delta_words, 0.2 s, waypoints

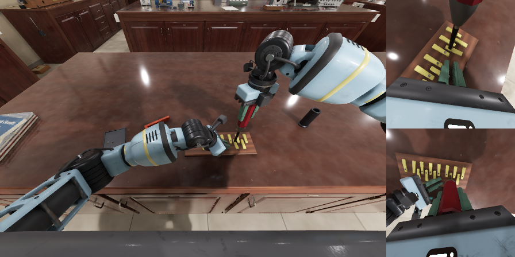R 187 326 333, 0 100 0, 93 0 38, 33. L 139 472 306, 65 71 26, 38 0 -93, 9. Base. Head 0 50. Camera 506, 0 77 64, 100 0 0

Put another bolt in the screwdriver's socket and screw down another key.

R down 4 tipleft 1 close 33 L right 0 tipaway 0 open 1 B500500500 E497499
